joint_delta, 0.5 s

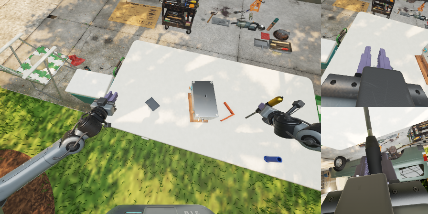R joints 12 99 -48 119 -15 -41 -55, 448 -552 1157, 65 -35 -68, 50 87 4, 30. L joints 2 63 -38 129 12 -42 54, 506 247 1187, 89 -16 -42, -18 -98 0, 18. Torso joints 652. Base. Head 0 69. Camera 216 0 1759, 36 0 -93, 0 -100 0

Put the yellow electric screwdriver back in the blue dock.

R522496514406266470778470 L500499500500500500500500 E500500
